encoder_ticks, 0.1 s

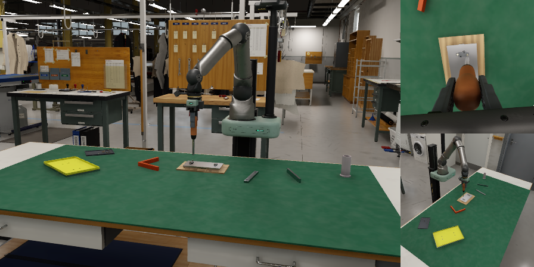R joints -8 31 -35 108 23 48 -129, 502 -166 206, 1 0 -100, -100 0 -1, 34. Torso joints 541. Base. Camera 2296 301 532, -95 -23 -20, -24 97 1
1959,2400,1647,3273,2315,2597,578,34,541,0,0,2048

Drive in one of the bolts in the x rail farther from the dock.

1961,2403,1649,3272,2317,2595,577,0,541,0,0,2048
